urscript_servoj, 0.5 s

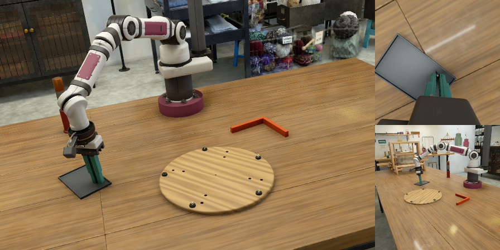R joints 41 67 55 -22 76 151, 391 -340 16, -8 6 -99, 53 85 1, 6. Camera 1395 -280 634, -88 19 -45, 25 96 -10
servoj([0.7097, 1.1684, 0.9575, -0.3863, 1.3191, 2.6282])
rq_move(236)

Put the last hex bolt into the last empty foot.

servoj([0.7153, 1.1989, 0.8905, -0.4028, 1.3645, 2.6067])
rq_move(254)
